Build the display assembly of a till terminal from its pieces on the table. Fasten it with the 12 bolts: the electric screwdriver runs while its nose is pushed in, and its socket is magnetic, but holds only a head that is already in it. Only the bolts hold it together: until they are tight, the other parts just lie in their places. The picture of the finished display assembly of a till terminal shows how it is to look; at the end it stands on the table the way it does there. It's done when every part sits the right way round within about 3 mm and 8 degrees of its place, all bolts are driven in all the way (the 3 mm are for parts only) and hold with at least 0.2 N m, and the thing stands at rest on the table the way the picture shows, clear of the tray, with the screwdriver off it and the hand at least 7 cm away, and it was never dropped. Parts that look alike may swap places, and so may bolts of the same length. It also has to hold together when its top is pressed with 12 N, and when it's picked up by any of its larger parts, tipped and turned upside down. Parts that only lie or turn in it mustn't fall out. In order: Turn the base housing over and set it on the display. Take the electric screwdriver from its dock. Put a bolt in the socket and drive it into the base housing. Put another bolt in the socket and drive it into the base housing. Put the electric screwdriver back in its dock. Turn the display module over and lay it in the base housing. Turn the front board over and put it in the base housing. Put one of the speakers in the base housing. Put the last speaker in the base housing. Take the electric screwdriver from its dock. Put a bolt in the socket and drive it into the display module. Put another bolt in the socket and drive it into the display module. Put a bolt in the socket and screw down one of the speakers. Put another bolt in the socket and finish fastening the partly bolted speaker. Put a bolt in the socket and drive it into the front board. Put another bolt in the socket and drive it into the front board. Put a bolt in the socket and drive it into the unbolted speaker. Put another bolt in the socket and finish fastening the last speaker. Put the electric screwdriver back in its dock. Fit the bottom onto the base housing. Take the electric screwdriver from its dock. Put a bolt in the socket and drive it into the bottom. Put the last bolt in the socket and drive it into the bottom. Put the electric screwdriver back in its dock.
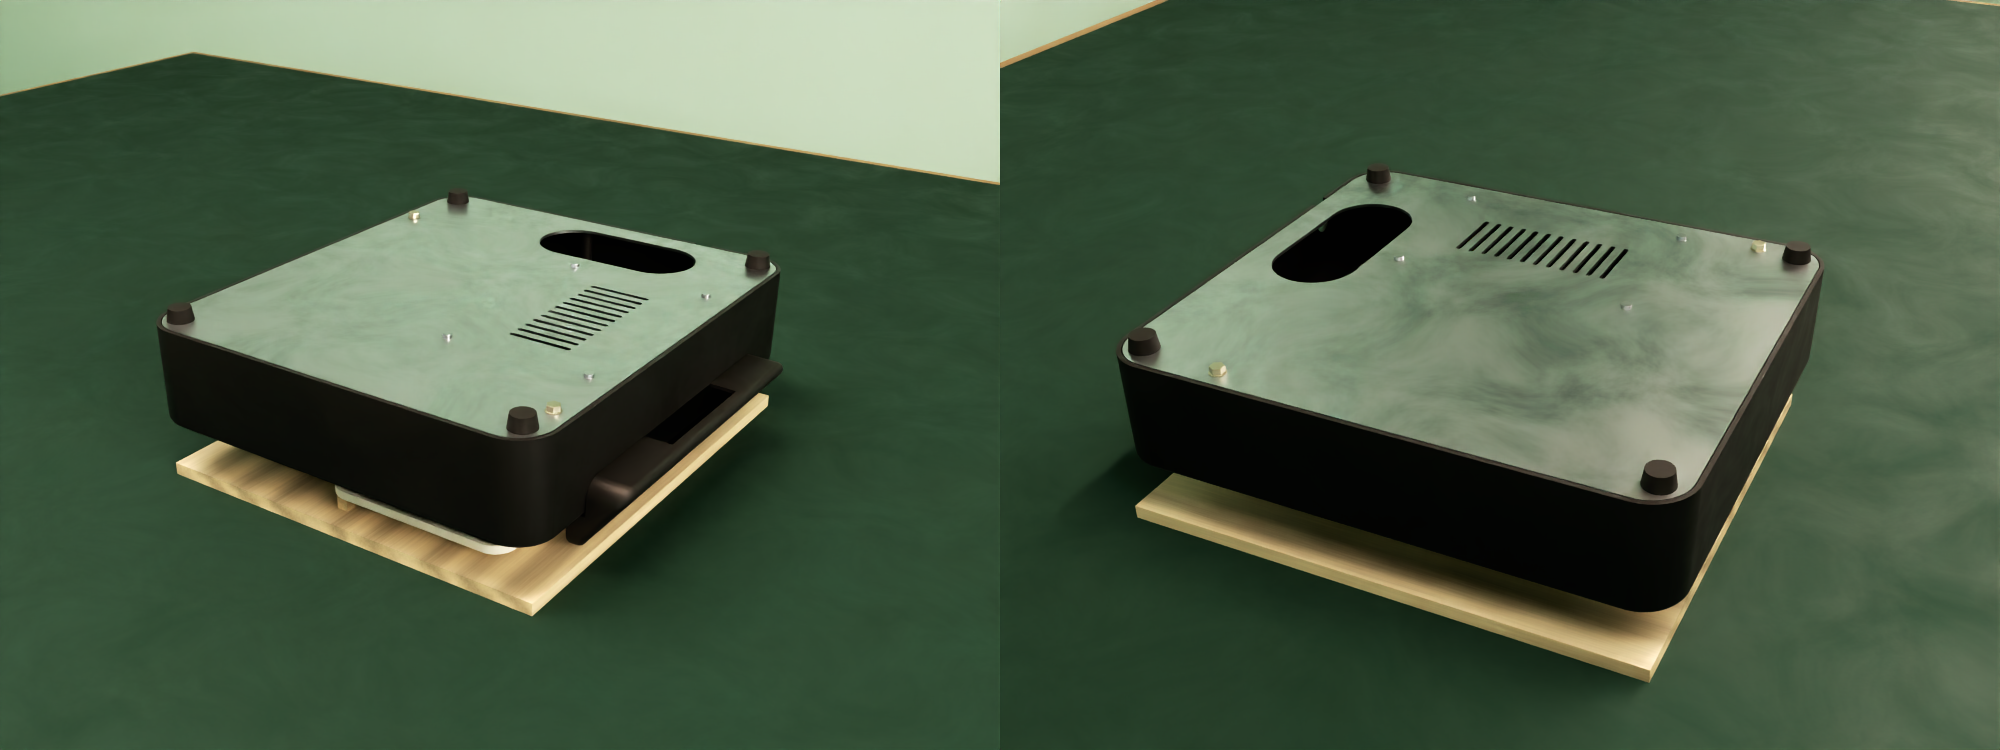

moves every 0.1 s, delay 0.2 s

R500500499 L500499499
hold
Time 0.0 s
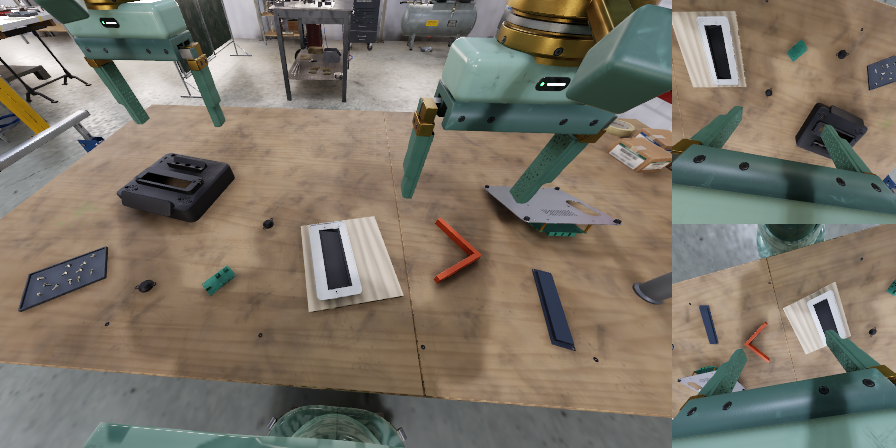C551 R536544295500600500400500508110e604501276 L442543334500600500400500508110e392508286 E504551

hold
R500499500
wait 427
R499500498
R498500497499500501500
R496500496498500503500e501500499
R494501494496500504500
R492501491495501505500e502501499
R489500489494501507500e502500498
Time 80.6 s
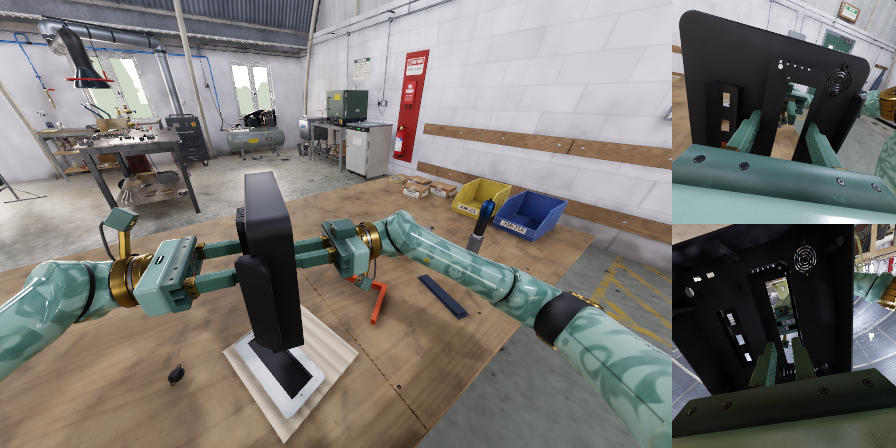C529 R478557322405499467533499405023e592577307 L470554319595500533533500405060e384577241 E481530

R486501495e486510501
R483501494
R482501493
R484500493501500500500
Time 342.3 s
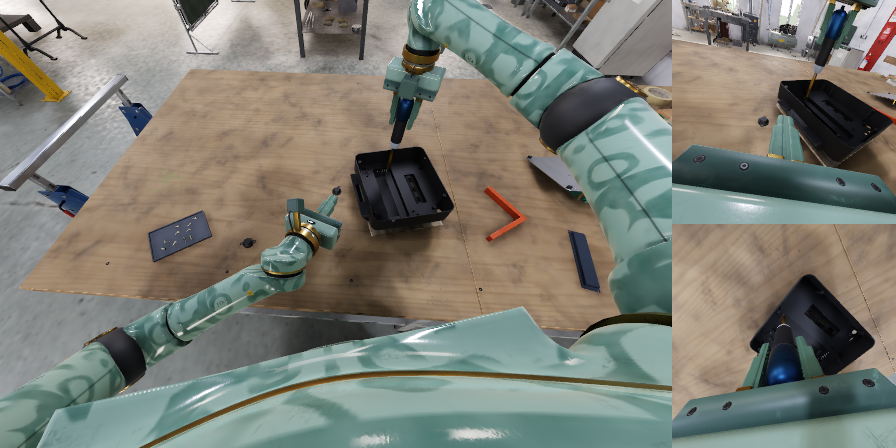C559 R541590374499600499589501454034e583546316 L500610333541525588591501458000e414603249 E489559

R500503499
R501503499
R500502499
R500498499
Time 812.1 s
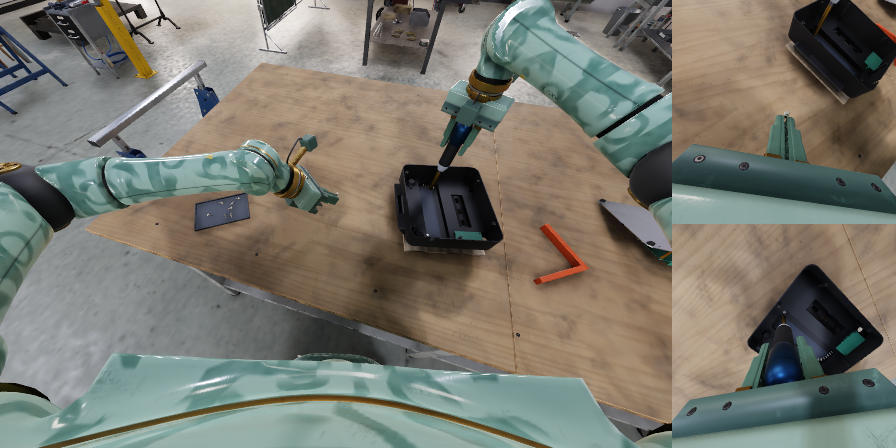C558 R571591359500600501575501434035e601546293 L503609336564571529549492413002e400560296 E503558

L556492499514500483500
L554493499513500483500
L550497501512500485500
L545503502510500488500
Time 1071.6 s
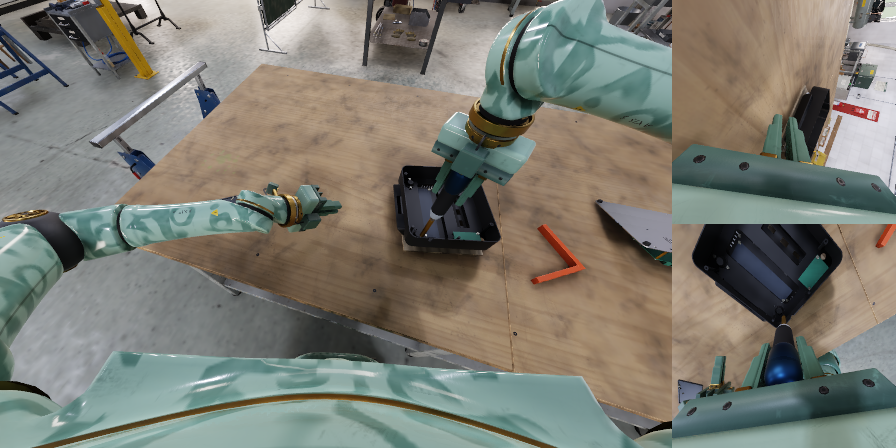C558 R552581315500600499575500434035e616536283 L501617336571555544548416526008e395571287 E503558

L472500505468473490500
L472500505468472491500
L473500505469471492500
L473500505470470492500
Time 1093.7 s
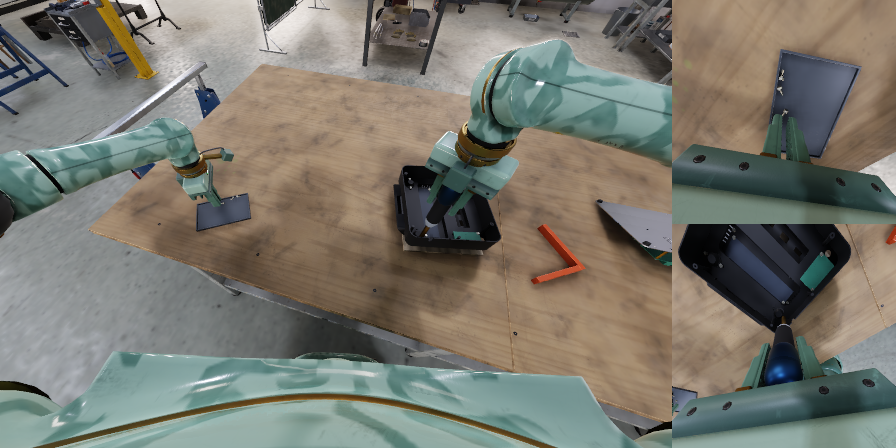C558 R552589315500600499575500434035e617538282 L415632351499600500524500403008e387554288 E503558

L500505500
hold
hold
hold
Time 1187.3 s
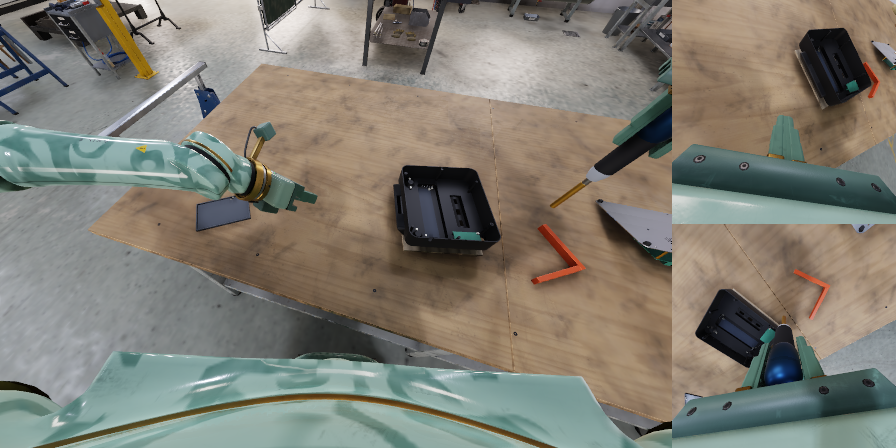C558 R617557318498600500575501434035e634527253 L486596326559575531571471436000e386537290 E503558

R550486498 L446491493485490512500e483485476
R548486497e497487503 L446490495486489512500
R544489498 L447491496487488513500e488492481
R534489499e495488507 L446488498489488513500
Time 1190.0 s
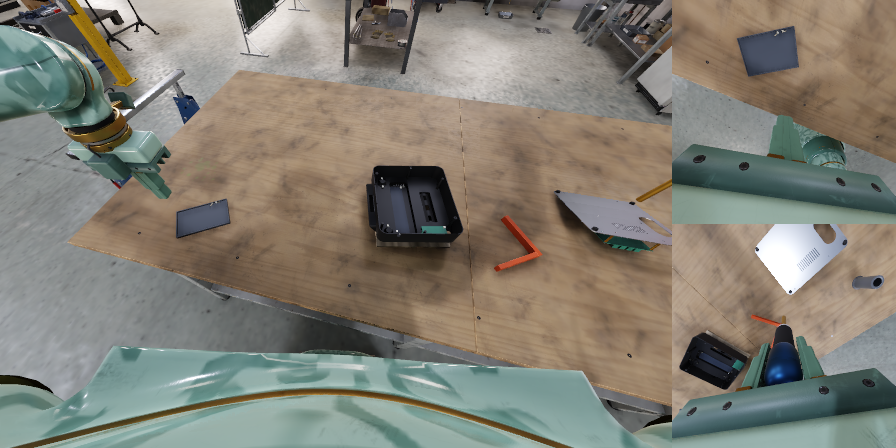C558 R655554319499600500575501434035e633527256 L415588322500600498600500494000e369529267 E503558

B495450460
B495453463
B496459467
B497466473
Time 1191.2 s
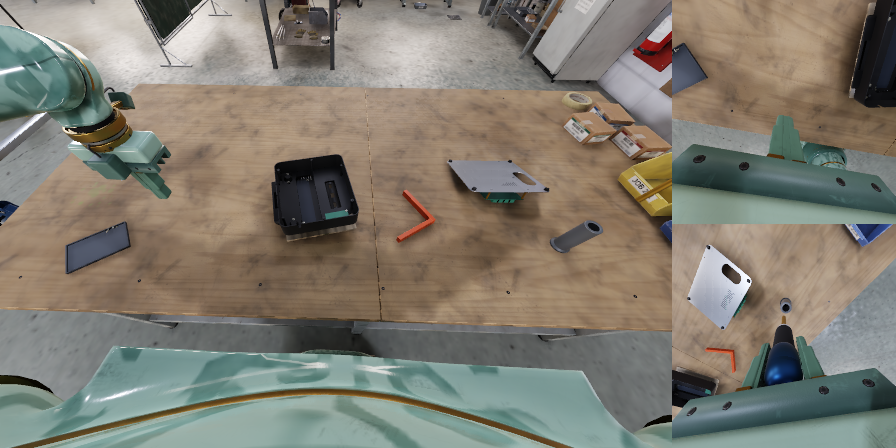C558 R655554319499600500575501434035e633527256 L415588322500600498600500494000e370529267 E503558

R499498499
hold
hold
hold
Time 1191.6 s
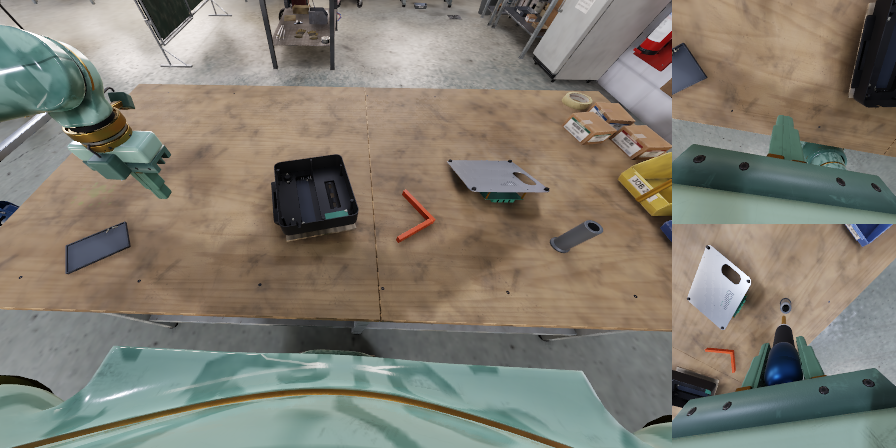C558 R655554319499600500575501434035e633527256 L415588322500600499600500494000e370529267 E503558

hold
hold
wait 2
R500501499 L500502500e500507501
R500507500e501510502 L500509500e499523502
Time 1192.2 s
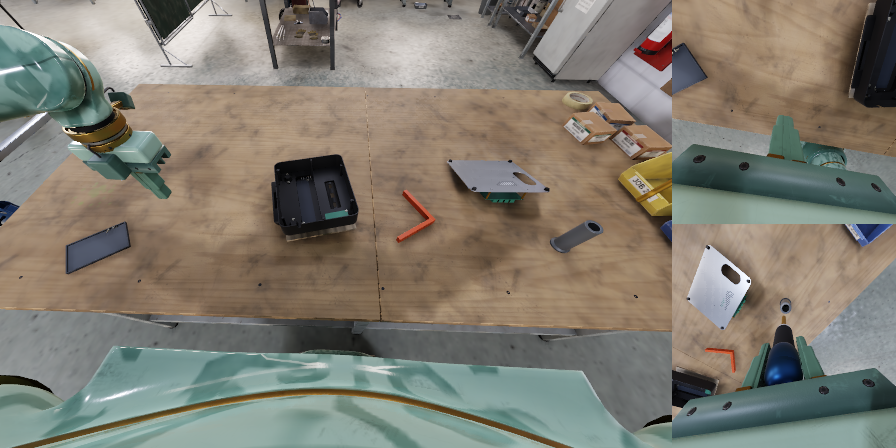C558 R655554319499600500575501434035e633527256 L415588322500600499600500494000e369529267 E503558

R500515500e502519503 L500517500e498537503
R499519500e502523502 L499520500e498541502
R499516500 L499517500e499536502
R500508498 L499509498e499526501
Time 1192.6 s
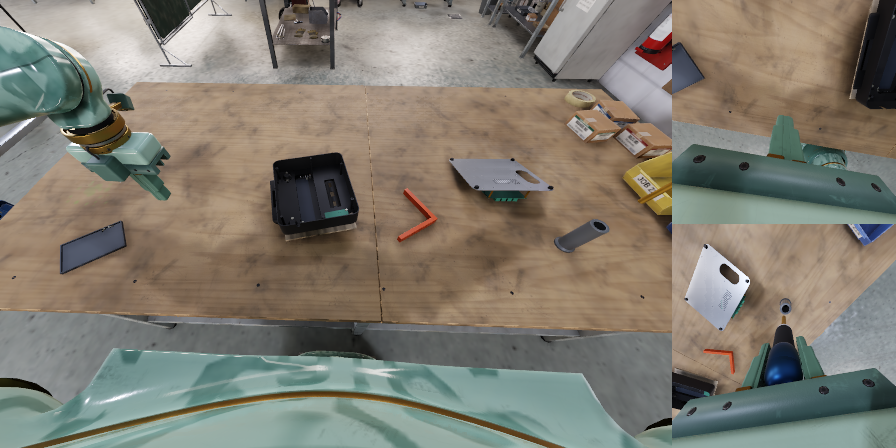C558 R655554318499600500575501434035e633527255 L415588321500600498600500494000e369533266 E503558

R500501498
hold
hold
L500500499
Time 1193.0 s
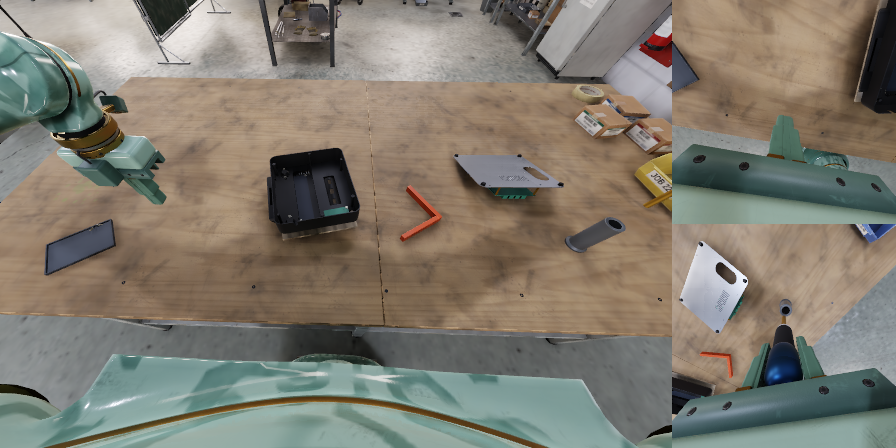C558 R655553315499600500575501434035e634528253 L415587318500600498600500494000e368539264 E503558

hold
hold
hold
hold
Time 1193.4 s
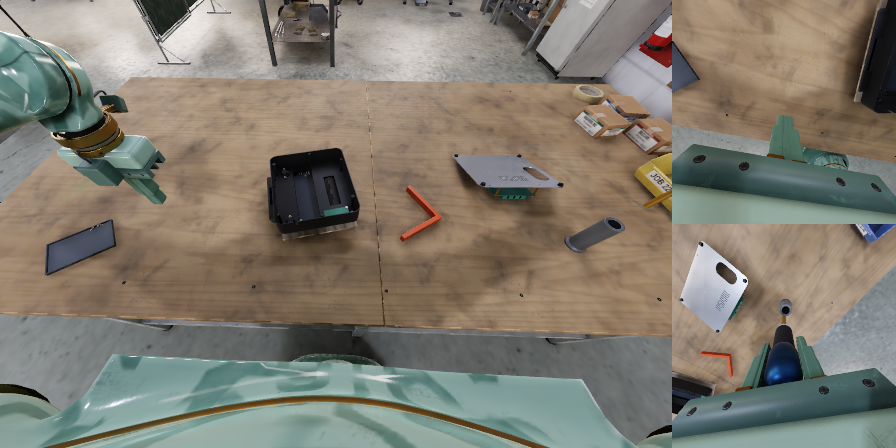C558 R655553315499600500575501434035e634528253 L415587318500600499600500494000e368539264 E503558

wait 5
E496499
E480493
E451482
E417470
E386459
E364451
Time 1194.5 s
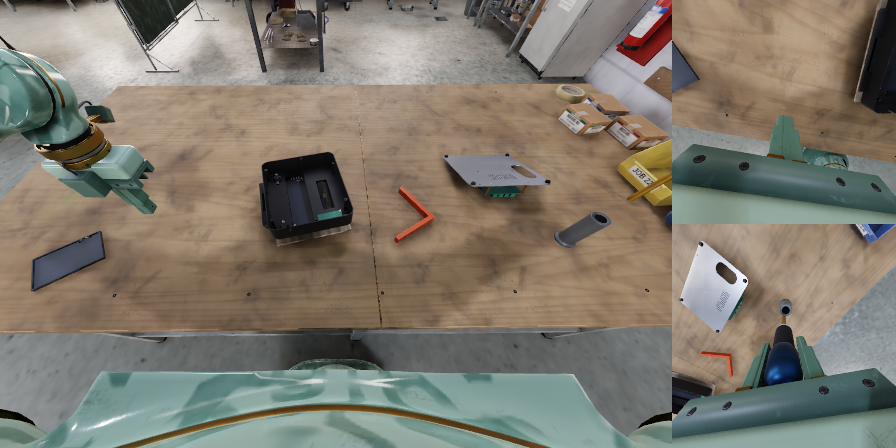C556 R648553326499600500580501440035e632528262 L409588311500600499600500501000e366539254 E499556

E352446
E353446
E366451
E390460
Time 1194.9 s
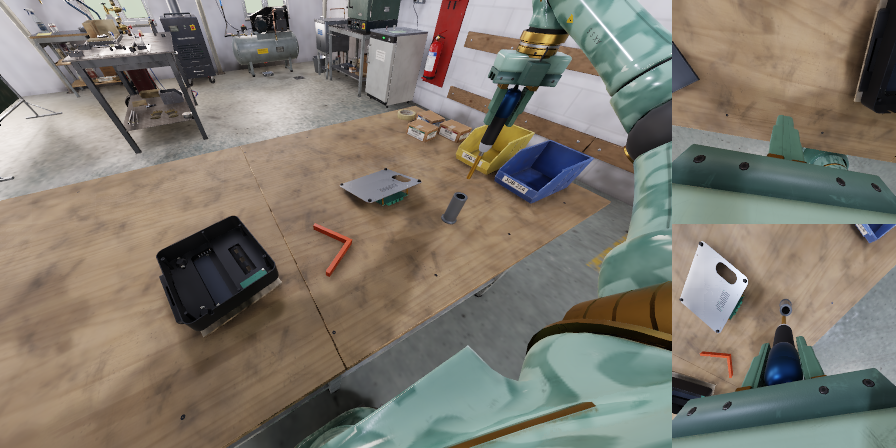C545 R581557385499600499599501488035e599532322 L382591252500600499586500551000e373543181 E468546

E423472
hold
hold
hold
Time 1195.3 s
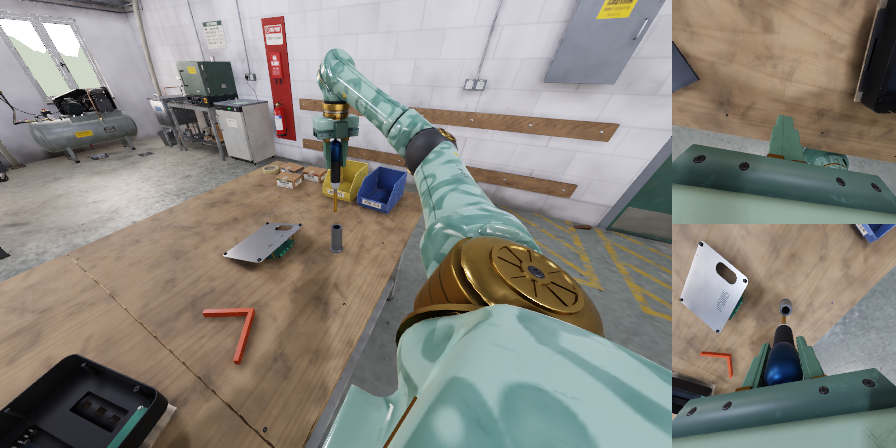C535 R495561403500600499592501539035e541536357 L386595189501600499550500587000e414547123 E439535

hold
hold
hold
hold
hold
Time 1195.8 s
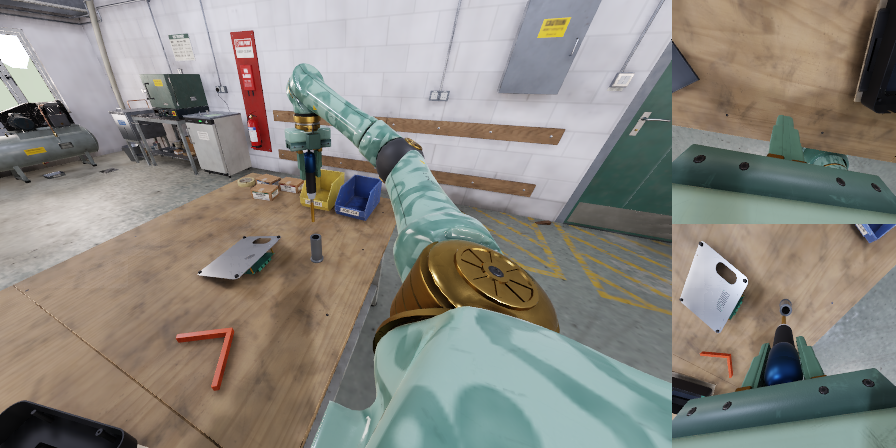C533 R483561402500600499590501545035e533536359 L389596182501600499544500590000e421548118 E435533

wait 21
R502500500
R503503501e505499500
R504511502
R504520504
R503531503
R502540500
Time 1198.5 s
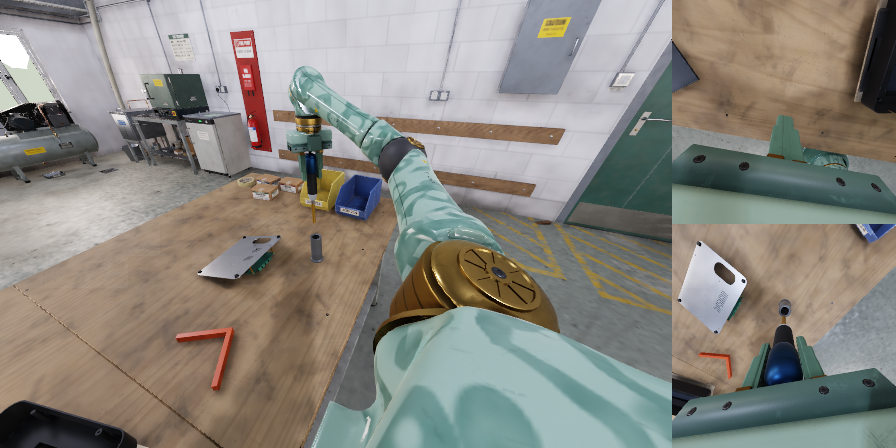C533 R484564402500600499589501545035e534536359 L389596182501600499544500590000e421548118 E435533

R502544499
R503544499
R502540500
R500535500
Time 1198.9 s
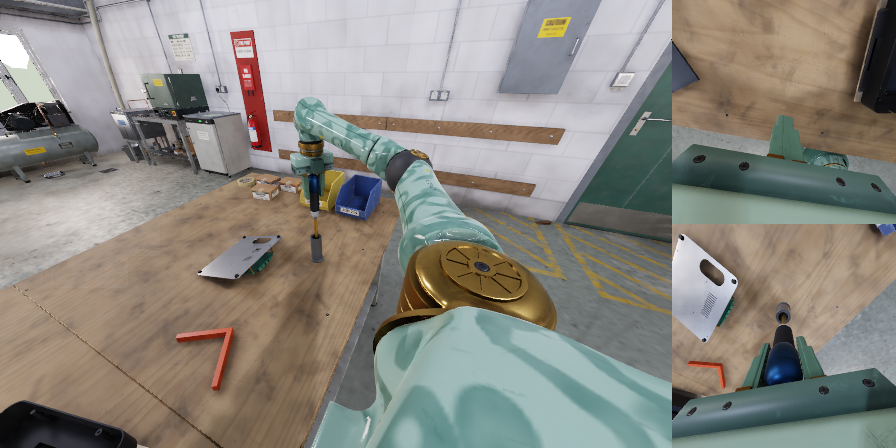C533 R485580403500600499590501545035e539543359 L389595182501600499544500590000e421547117 E435533

R499528500
R500520499
R501512499
R501506499
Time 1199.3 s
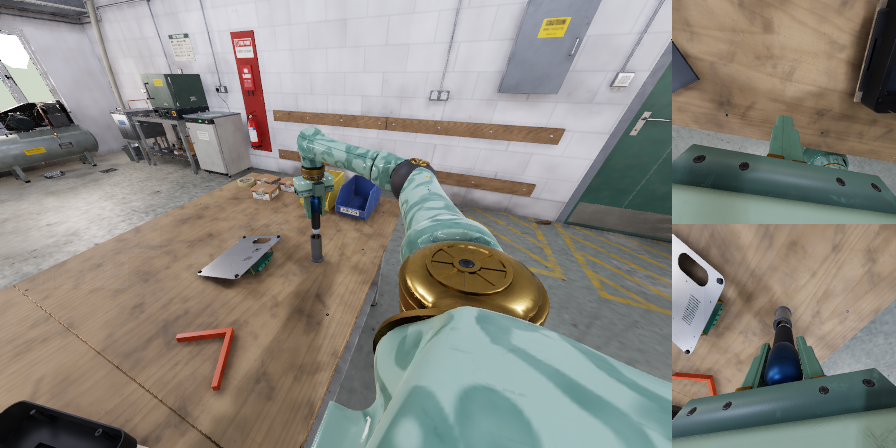C533 R485596403500600499589501545035e541547358 L389595182501600499544500590000e421547117 E435533

R500502499
hold
hold
hold
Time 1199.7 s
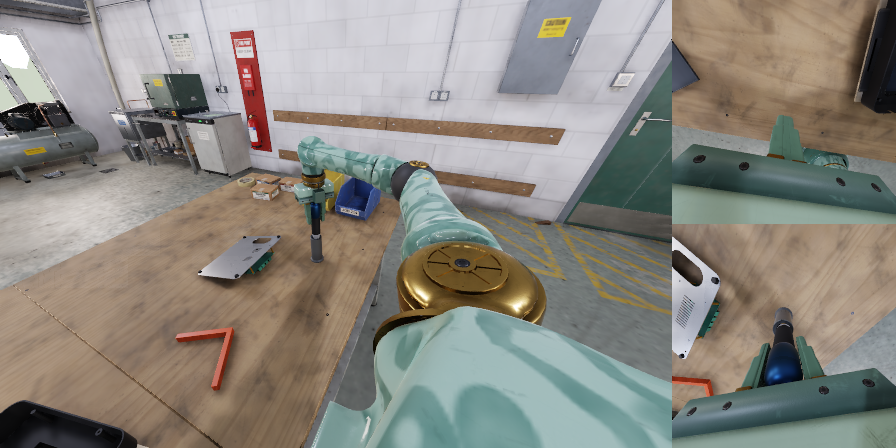C533 R485600403499600499590501545035e542547358 L389596182501600499544500590000e421547118 E435533

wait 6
R500499499
R500500499
hold
R501500500
R501500500
R501500500
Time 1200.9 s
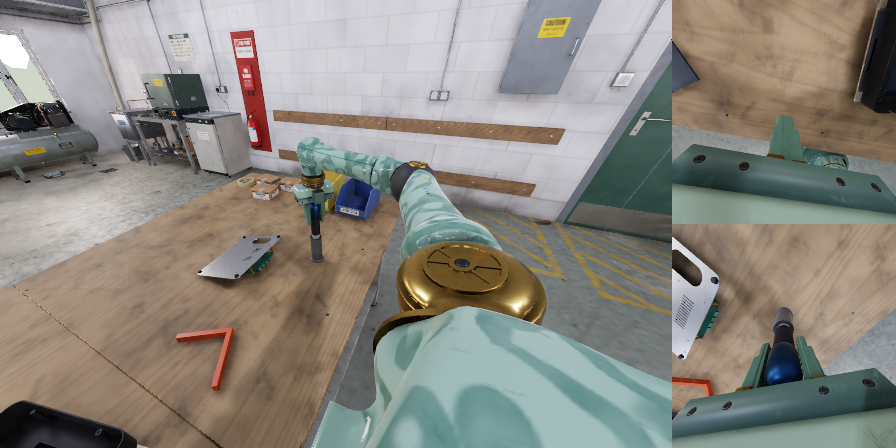C533 R485600403500600499590501545035e541548358 L389596182501600499544500590000e421547118 E435533

hold
hold
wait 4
R501500500500500500537
hold
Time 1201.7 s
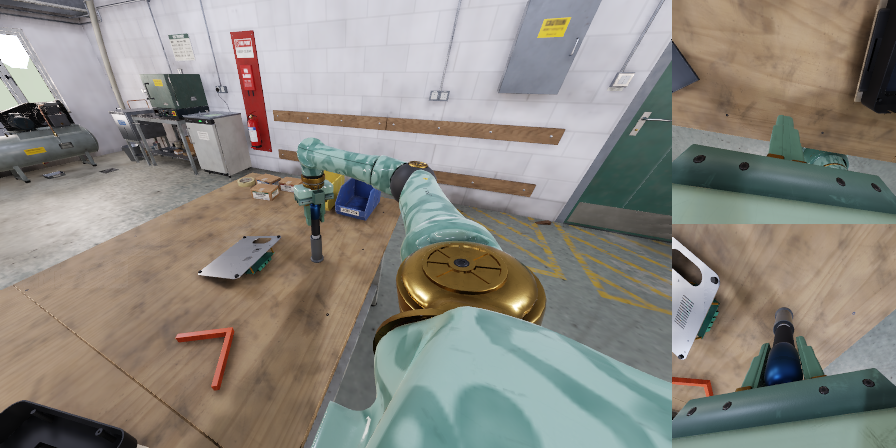C533 R485601403499600499590501545035e541548358 L389596182501600499544500590000e421548118 E435533

hold
hold
hold
hold
hold
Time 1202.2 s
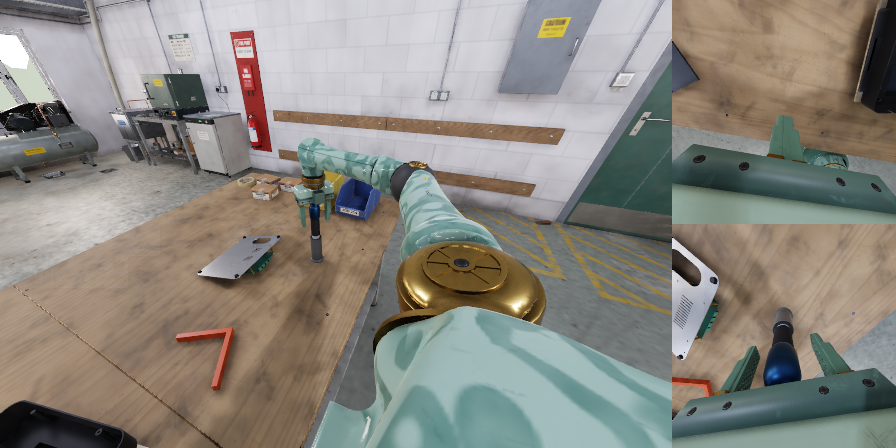C533 R485601403499600499590501544072e541548358 L389596182501600499544500590000e421547118 E435533

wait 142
L500500500500500500514
R500496499 L499501497500498500507
R500491499 L497502493501495499500
R501480499 L492505483501490497500
R501469499 L486510473502484496500
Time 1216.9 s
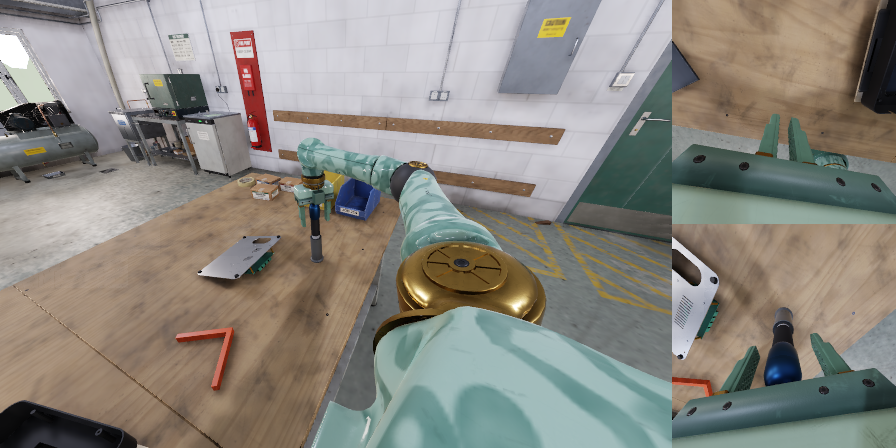C533 R485600403499600499590501545072e541548358 L389596181501600499543500590006e421548117 E435533

R500459498 L481514466502478495500
R498452496 L478517461502473493500
R496458490 L477517459502471493500
R493472480 L477516458502471493500
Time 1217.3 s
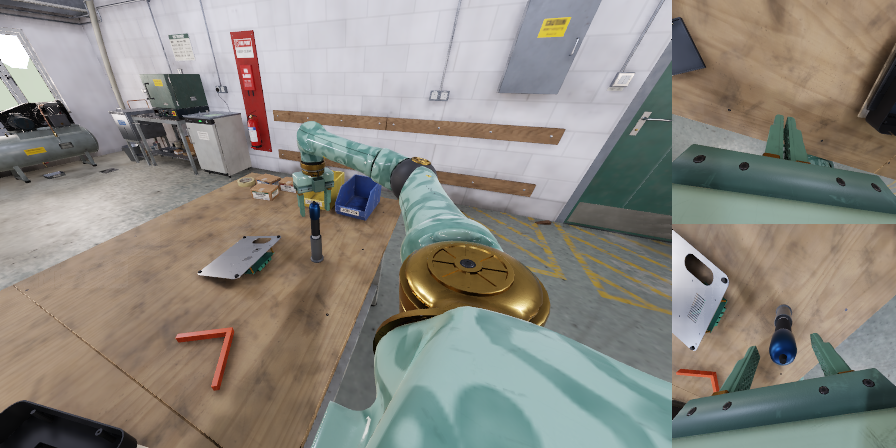C533 R485588403499600499589501545072e541545359 L383600171507600502522496598004e425548114 E435533

R491487469500501499500 L477515458501472492500
R489498459 L476517459500472491500
R486506452 L477517461499474491500
R484510450499501500500 L480514464499476492500
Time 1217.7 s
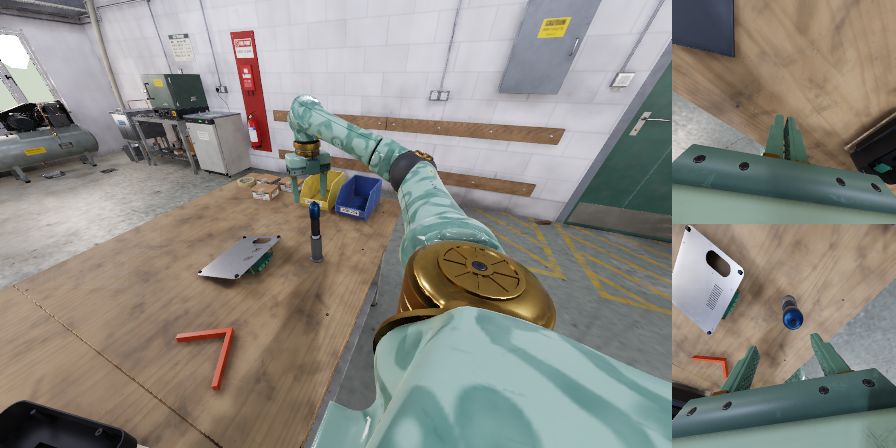C533 R482576395499600499590501544072e541542359 L373607154516598510479493598004e427549112 E435533

R483512450499501500500 L485510471499481494500
R483513449499501500500 L490507481499488497500
R484513448 L495504490499494499500
R485514448499501500500
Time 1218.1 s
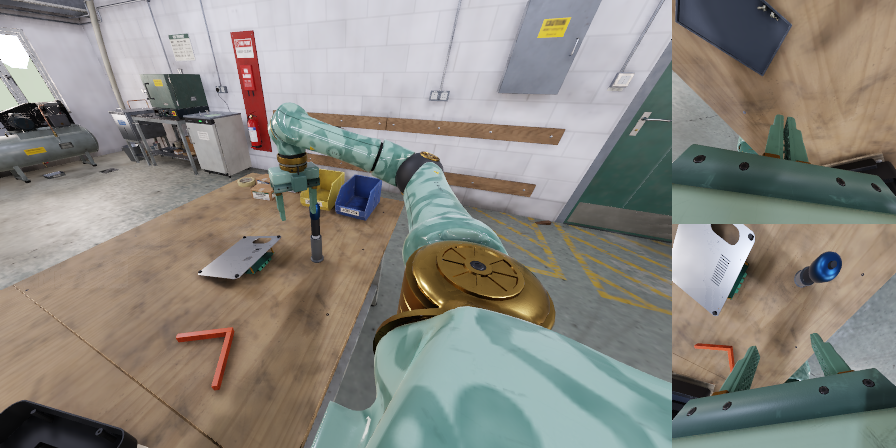C533 R475579375500600500590500543072e543543358 L365613139524596517446498584004e422552116 E435533

R486513451
R487509456e485498502 L500499500500500500500
R490506466499501500500
R495505478
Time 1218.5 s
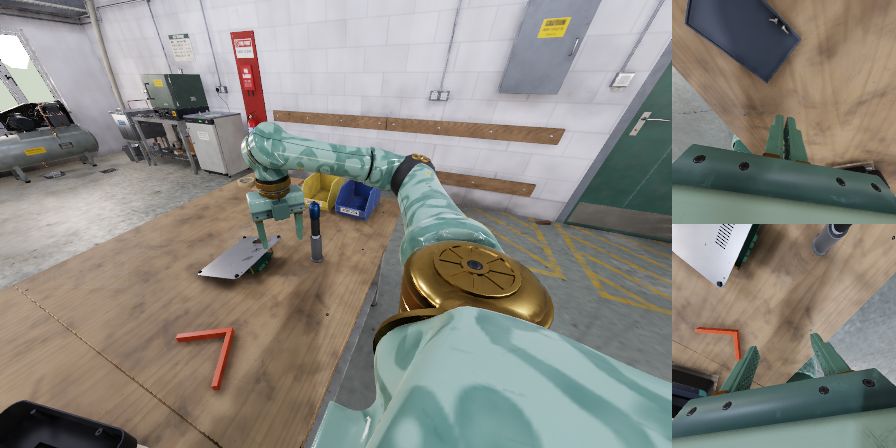C533 R469584354500600500591500542072e539544359 L363614136524595518442500581004e421552117 E435533

R498504488
hold
hold
hold
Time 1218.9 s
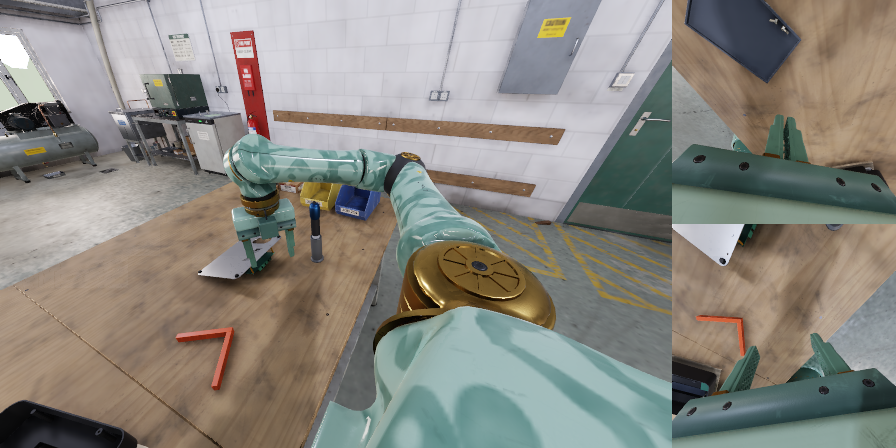C533 R466586343500600500591500541072e536544359 L363614136524595518441500581004e421552117 E435533

hold
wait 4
B500495494
B501484480
B502471464
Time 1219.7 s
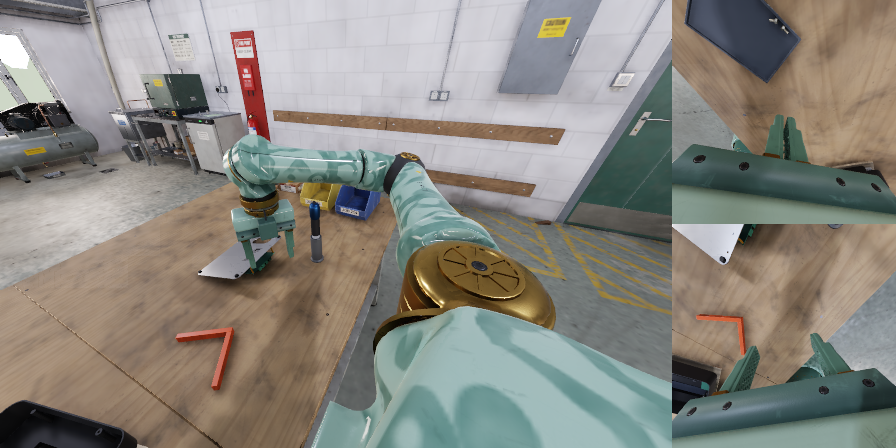C533 R466587343500600499591500541072e535544359 L363614136524595518441500581004e421552117 E435533

B503459449
L501498503 B503451439
B502447433
B502447434
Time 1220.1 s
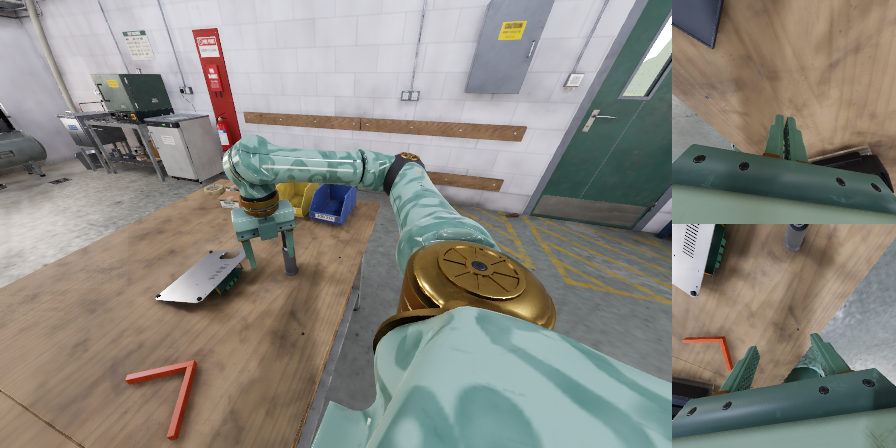C533 R466587343500600499591500541072e532544357 L363614136524595518442499581004e423552113 E435533

B502451440
B502460450
B502472465
B502486482
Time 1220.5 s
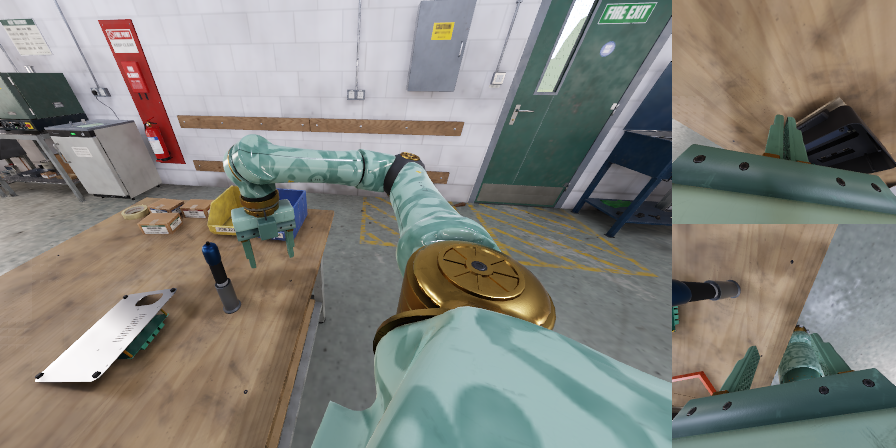C533 R466587343500600499591500541072e532543357 L363614136524595518442500581004e422552113 E435533

B503492489
B507487482
B513478469
B517469456
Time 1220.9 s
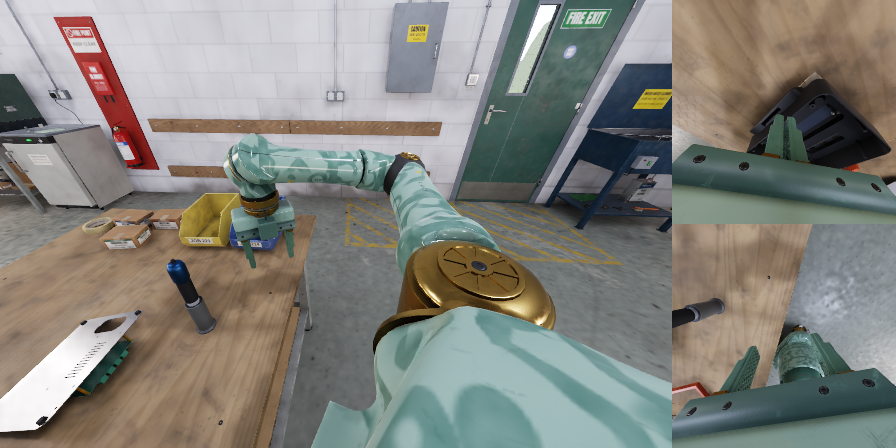C533 R466586343500600500591500541072e535544360 L363615136524595518441500581004e422552117 E435533

B520462447
B522457441
B523456440
B522458442
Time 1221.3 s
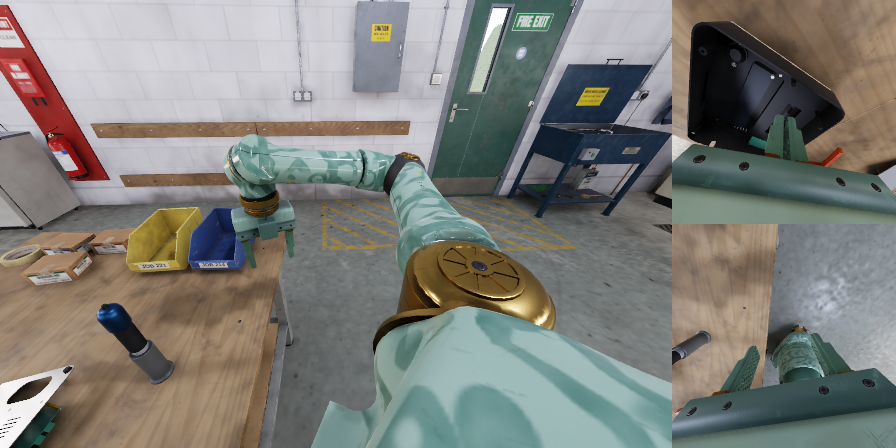C533 R466587343500600499591500541072e533544357 L363614136524595518442500581004e424552113 E435533

B520463449
B516471459
B511481472
B505491487
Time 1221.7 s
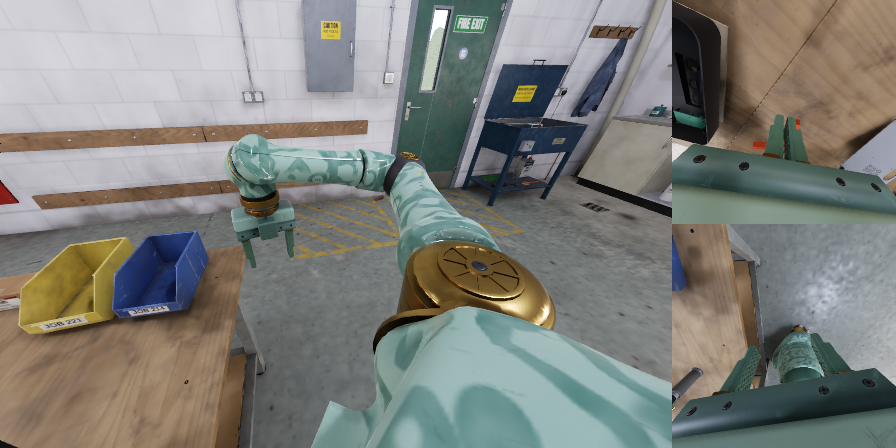C533 R466587343500600499591500541072e534543357 L363614136524595518442500581004e423552114 E435533

B503496494
B506495491
B511492484
B515488477
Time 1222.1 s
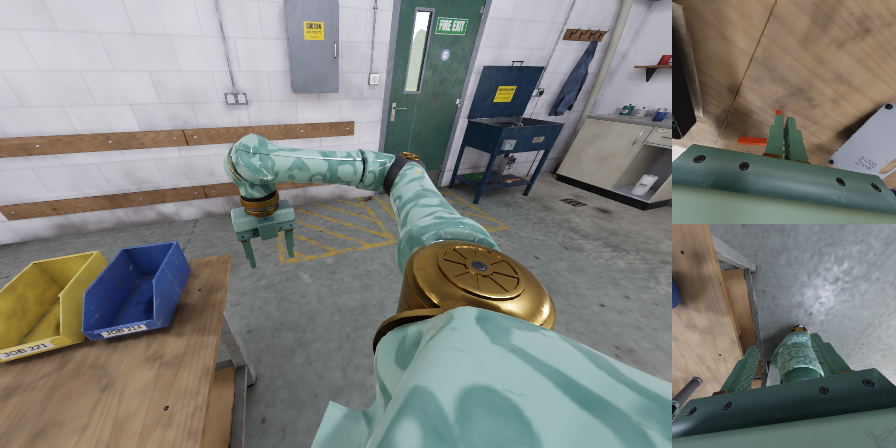C533 R466586343500600499591500541072e535544360 L363614136524595518442500581004e422552118 E435533

B518485471
B521483466
B523481462
B525479459
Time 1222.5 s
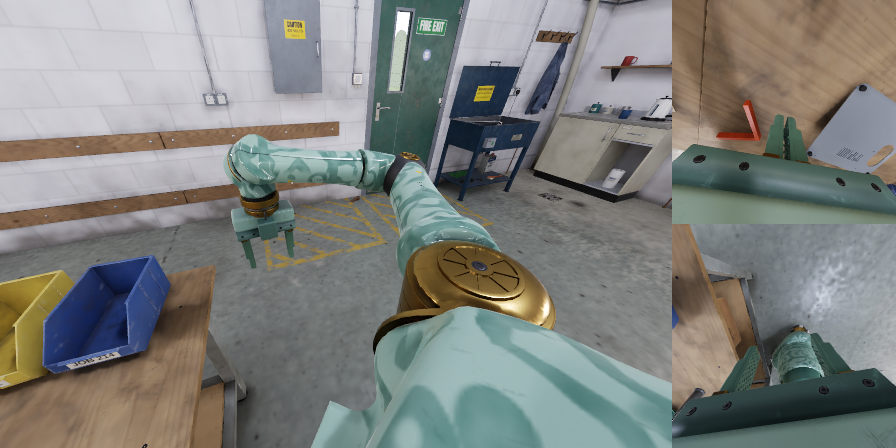C533 R466587343500600499591500541072e534544358 L363614136524595518442500581004e423552115 E435533

B526478458
B526478458
B525478459
B523480462
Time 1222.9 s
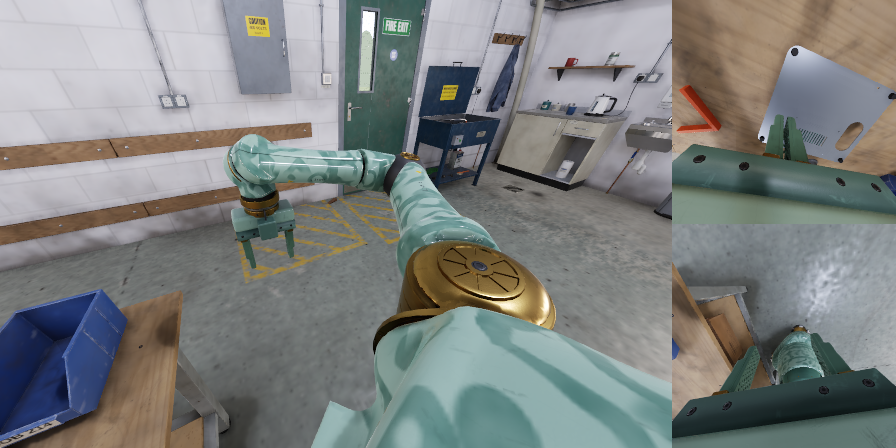C533 R466587343500600499591500541072e534544358 L363614136524595518442500581004e424552114 E435533

B521483467
B518486472
B514489478
B509492485
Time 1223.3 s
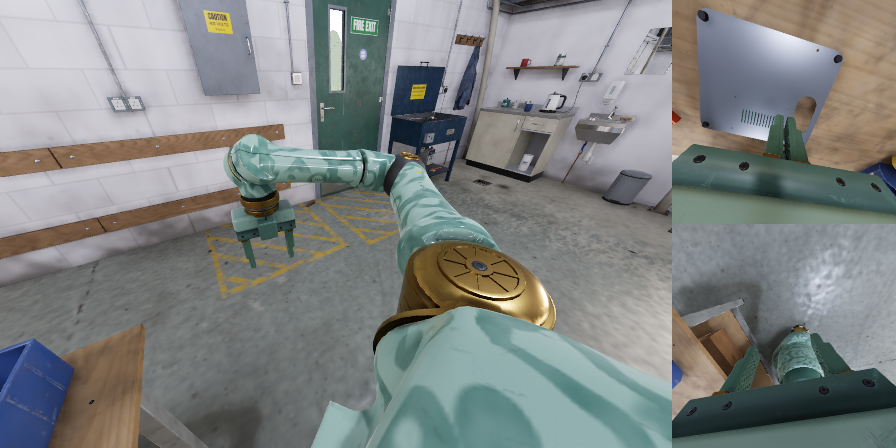C533 R466587343500600499591500541072e535544358 L363614136524595518442500581004e423552115 E435533

B504496493
hold
hold
hold
